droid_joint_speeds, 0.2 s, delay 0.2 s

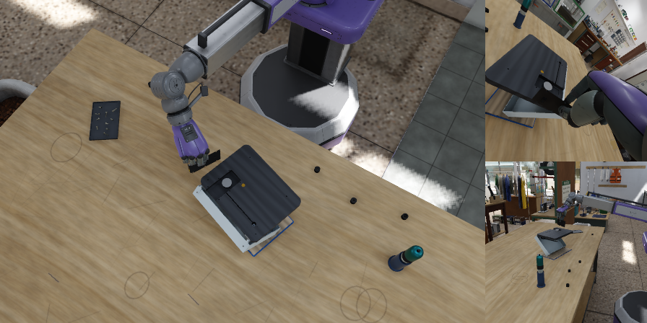R joints 6 100 231 39 -78 -67, 814 47 224, 11 8 -99, 50 86 12, 0, tips 16 46 121, 17 56 121, 7 34 71, -8 28 64, -17 31 56. Torso joints 545. Base. Camera 1144 405 1300, -33 -22 -92, -52 85 -2

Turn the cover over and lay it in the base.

[-0.17, -0.04, 0.102, 0.12, -0.16, -0.16, 0.99, 0.000, 0.000, 0.000, 0.000, 0.000, 0.000, 0.000, 0.000, 0.000, 0.000, 0.000, 0.000, 0.000, 0.000, 0.000, 0.000, 0.000, 0.000, 0.00]
